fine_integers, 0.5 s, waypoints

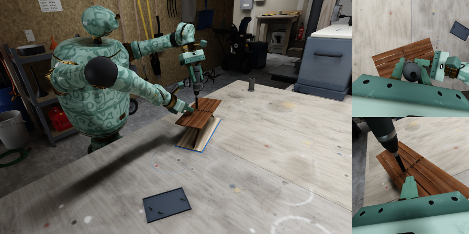R 546 6 147, 52 62 -59, 77 -64 0, 0. L 570 49 290, 31 -26 -92, -64 -77 0, 31. Base. Camera 782 -847 601, -30 82 -48, 95 31 -6
54634,650,14737,-22614,-10692,-11541,0,56975,4889,29030,27692,-9993,5791,3111,0,0,0

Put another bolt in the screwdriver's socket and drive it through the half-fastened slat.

54619,647,14746,-22613,-10693,-11544,0,56980,5030,28845,27687,-9992,5804,0,-1,-2,0
